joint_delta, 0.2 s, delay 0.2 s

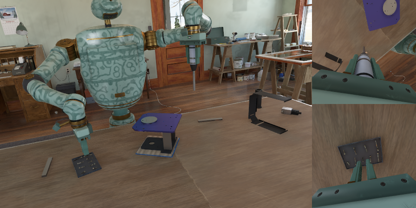R joints 71 33 -82 78 100 -96 149, 534 -208 62, -1 0 -100, -97 -26 1, 14. L joints 110 59 -84 100 148 -133 31, 470 330 364, 0 0 -100, -87 -50 0, 36. Torso joints 329. Base. Camera 1406 -94 537, -91 22 -34, 27 96 -9

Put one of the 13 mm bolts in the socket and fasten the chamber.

R476477501456463542507500 L501500500500502499501490 B500500500
